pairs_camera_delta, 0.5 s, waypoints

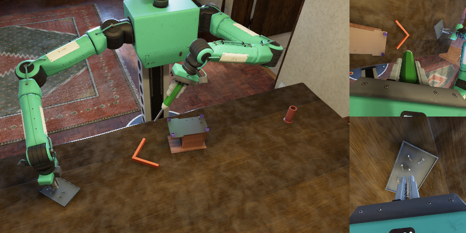R -497 286 1178, -2 70 71, -10 -71 70, 6. L -6 -93 1140, -49 70 51, -82 -19 -53, 29. Camera 1096, 2 -71 -71

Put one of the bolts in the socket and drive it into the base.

R: position x=+5 y=+22 z=-15 rotation rx=-0.4 ry=+12.9 rz=+13.1 grip=+2 | L: position x=+0 y=-1 z=-1 rotation rx=+0.0 ry=-0.1 rz=+0.1 grip=-28
